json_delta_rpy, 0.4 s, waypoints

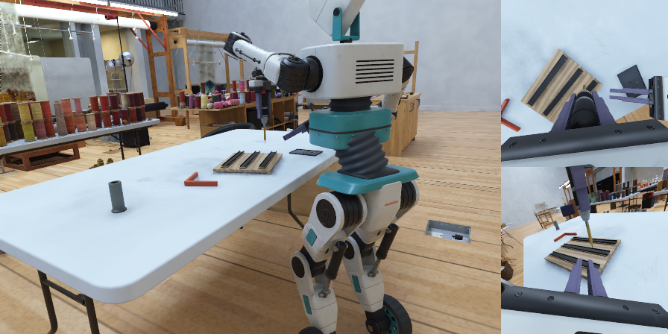R 501 -32 102, 1 95 -33, 92 -14 -38, 13. L 535 72 214, 0 0 -100, 10 -99 0, 37. Base. Camera -877 878 409, 86 -44 -26, -47 -88 -5

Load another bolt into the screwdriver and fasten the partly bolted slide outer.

{"right": {"position": {"x": 2.2, "y": -24.9, "z": 13.7}, "rotation": {"roll": -18.7, "pitch": 27.2, "yaw": -19.3}}, "left": {"position": {"x": 52.3, "y": 57.4, "z": -9.8}, "rotation": {"roll": -0.1, "pitch": -0.2, "yaw": -24.5}, "grip": 0.08}, "base": {"forward": -0.3, "left": 0.0, "turn_left": 0.0}}
